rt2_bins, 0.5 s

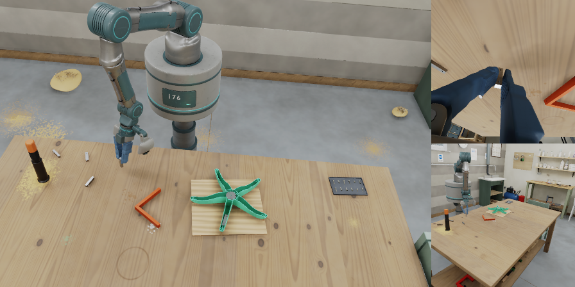R 393 -207 59, 24 -15 -96, 59 81 2, 10. Base. Camera 1497 188 1283, -71 -1 -70, -7 100 6

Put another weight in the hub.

0 134 141 140 130 133 127 240 128 128 128
